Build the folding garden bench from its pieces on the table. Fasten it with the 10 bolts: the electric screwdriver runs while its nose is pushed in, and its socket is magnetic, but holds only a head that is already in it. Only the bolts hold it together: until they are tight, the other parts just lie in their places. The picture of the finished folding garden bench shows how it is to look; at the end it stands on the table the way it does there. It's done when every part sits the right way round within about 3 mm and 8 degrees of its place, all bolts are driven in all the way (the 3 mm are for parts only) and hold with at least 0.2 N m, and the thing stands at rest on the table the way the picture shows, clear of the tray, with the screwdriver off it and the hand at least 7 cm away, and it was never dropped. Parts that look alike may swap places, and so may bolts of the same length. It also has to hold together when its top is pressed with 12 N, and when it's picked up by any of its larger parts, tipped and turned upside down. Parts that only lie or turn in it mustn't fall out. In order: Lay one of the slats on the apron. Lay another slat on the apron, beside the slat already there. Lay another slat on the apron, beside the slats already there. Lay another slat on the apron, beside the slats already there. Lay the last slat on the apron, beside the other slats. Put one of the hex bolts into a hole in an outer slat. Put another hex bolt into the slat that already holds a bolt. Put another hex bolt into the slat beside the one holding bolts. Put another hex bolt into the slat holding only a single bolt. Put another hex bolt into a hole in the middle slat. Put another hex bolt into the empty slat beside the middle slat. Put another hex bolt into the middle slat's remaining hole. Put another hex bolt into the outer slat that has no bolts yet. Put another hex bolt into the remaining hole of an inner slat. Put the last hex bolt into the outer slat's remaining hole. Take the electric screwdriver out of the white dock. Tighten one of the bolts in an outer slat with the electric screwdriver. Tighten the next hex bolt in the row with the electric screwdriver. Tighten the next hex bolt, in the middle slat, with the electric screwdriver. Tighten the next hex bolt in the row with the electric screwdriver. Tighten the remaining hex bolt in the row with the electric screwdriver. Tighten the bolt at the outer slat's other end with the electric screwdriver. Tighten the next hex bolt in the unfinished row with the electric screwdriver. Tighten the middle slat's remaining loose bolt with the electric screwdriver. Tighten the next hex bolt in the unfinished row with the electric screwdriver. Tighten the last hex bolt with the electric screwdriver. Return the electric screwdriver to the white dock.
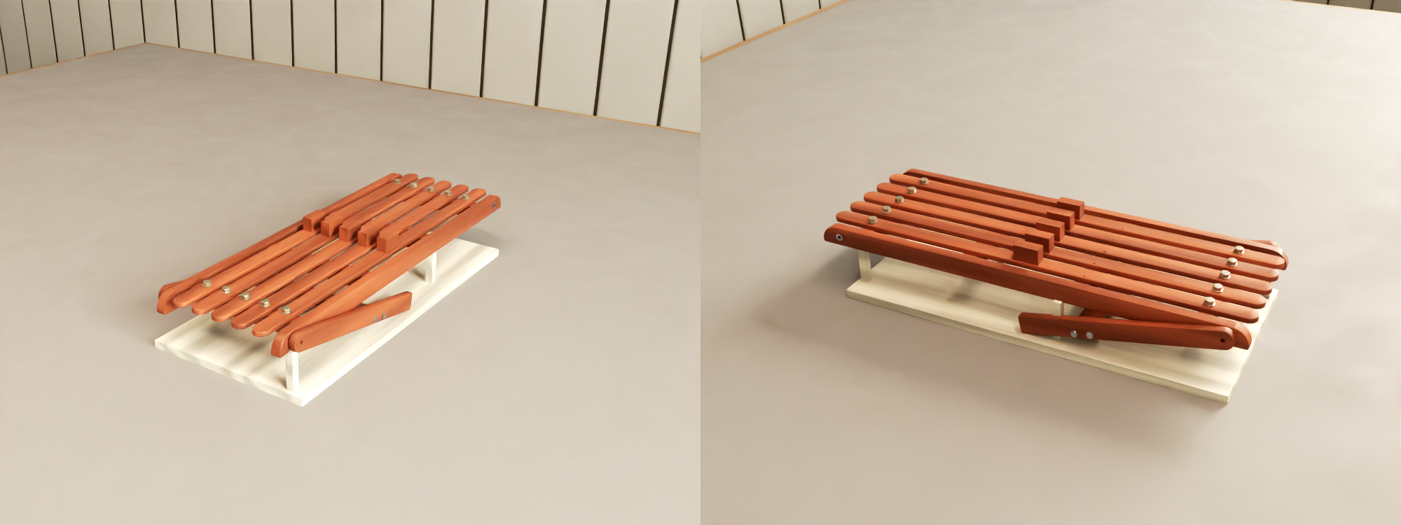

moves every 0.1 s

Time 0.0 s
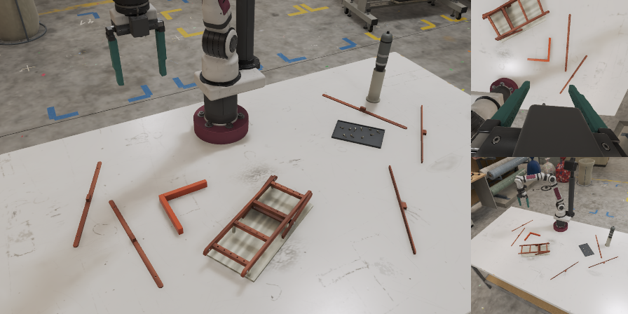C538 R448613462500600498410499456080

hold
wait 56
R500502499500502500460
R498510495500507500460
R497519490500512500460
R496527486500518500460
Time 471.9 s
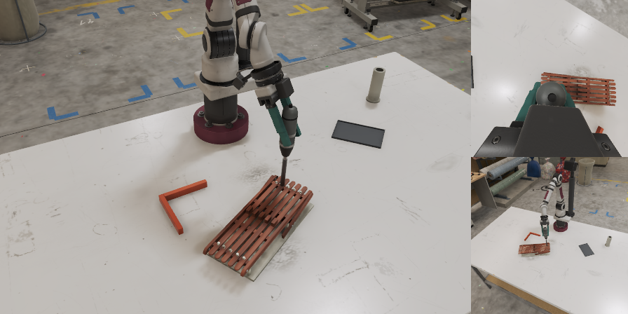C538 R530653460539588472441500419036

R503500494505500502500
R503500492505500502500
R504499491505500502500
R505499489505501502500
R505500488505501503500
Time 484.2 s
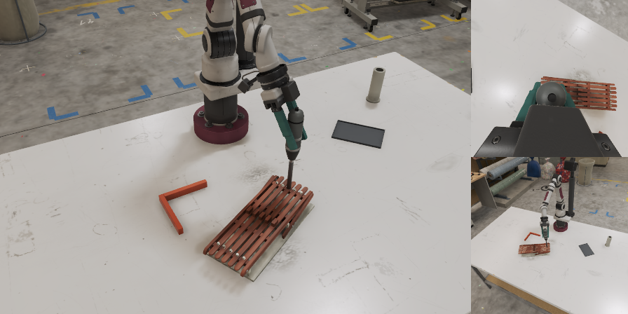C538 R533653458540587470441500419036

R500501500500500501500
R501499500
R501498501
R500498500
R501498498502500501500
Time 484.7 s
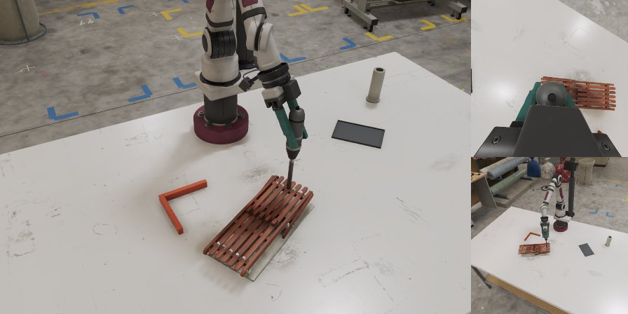C538 R533653458539587471441499419036

R502499496504500502500
R503499494505500502500
R503499492505500502500
R504500491505501502500
R504500490505501503500
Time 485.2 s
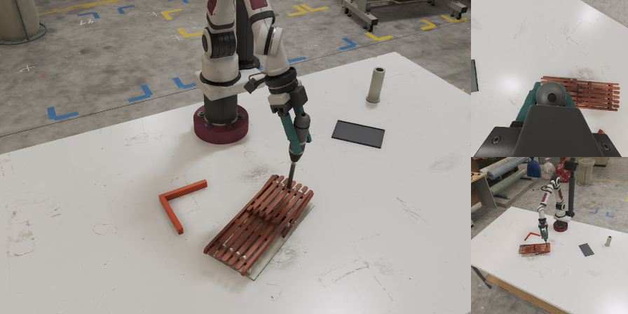C538 R535653454535592481441506420036

R504500489506500503500
R504501489506500503500
R504503489506500504500
R505503489505500504500
R505503489505500503500
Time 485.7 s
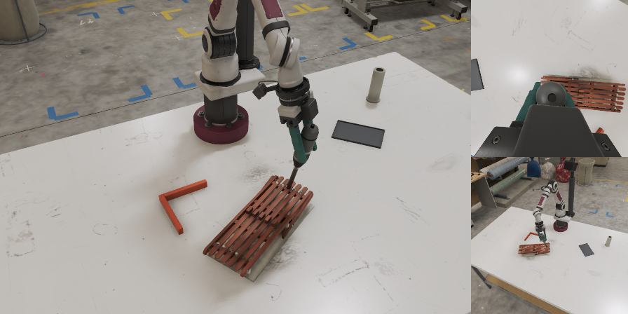C538 R537655448528596494440513421036

R505503490506500503500
R505504491506500503500
R504504491506500503500
R504503491506500502500
R503503491505500502500
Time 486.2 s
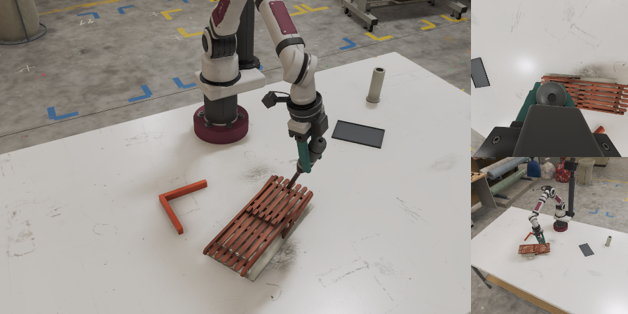C538 R540657443522597508439521423036

R503501494503501502500
R502498497
R500494500499500500500
R499491502498499499500
R499491506495500497500
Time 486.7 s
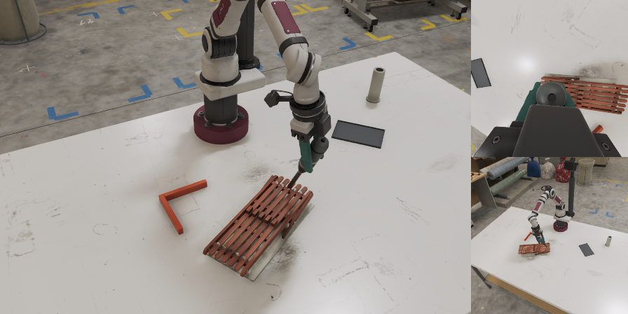C538 R540656443522597508439520423036

R499491511492500496500
R500489514488500494500
R500487517486500493500
R499488518487500494500
R499489517488500495500
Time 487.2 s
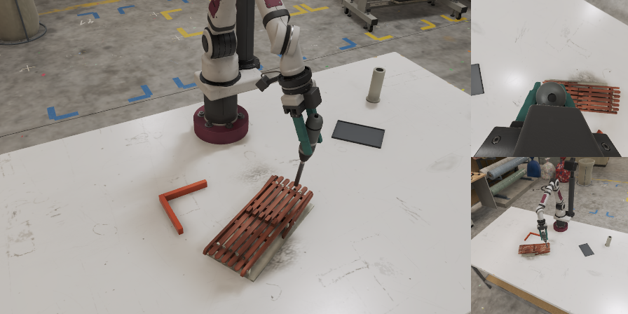C538 R540650451533593484440507420036

R498491514489500495500
R498492512491499496500
R498493510494499497500
R499494507495500497500
R500496504
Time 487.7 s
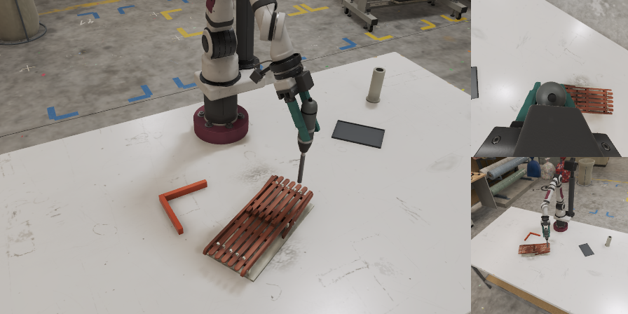C538 R539646456539587470441499419036

hold
hold
hold
hold
hold
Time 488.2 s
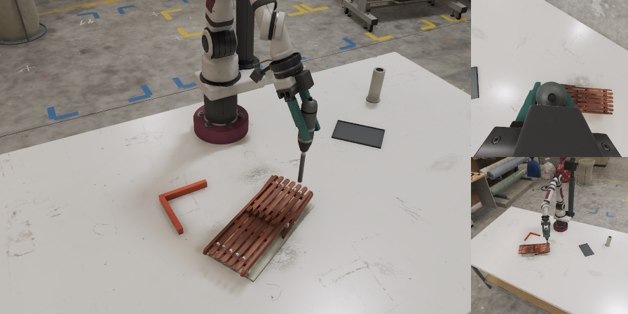C538 R539646457539587470441499419036

hold
hold
hold
hold
hold
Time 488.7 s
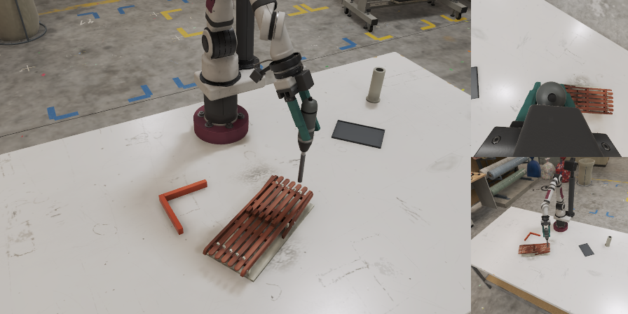C538 R539646457539587470441499419036

hold
hold
hold
hold
hold
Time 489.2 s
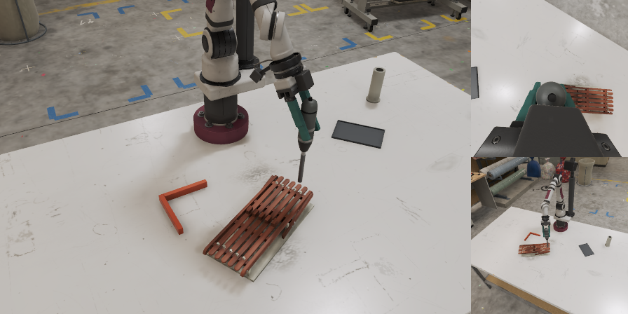C538 R539646457539587470441499419036

hold
hold
hold
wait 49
R498500499
R496502498
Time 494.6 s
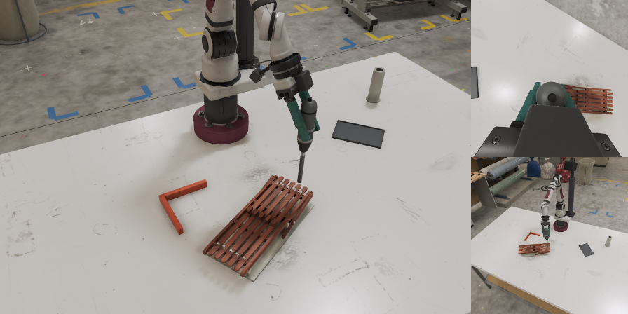C538 R539647456539587470441499419036

R496503498
R496503498
R496502498
R496503498
R497504499
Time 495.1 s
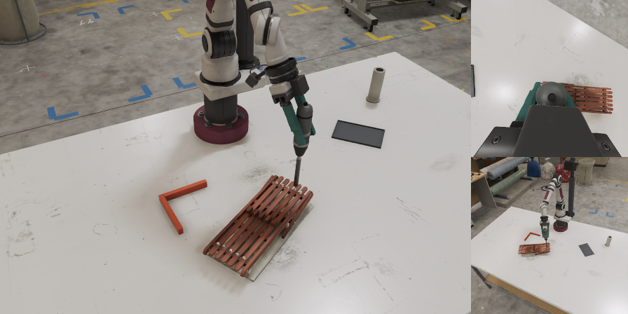C538 R537649455539587470441499419036

R498504500
R499504500
R499503500
R500502500
R500501500
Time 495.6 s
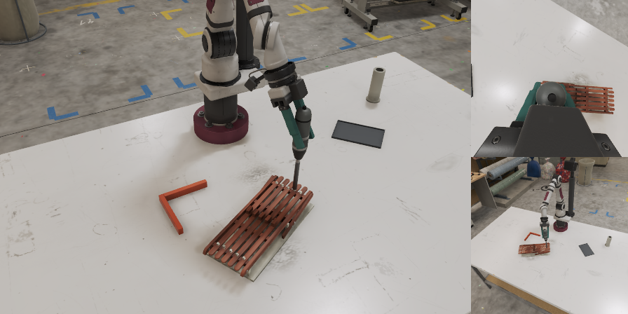C538 R537651455539587470441499419036

R500501501
R500501501
R500501501
R499502500
R499503500
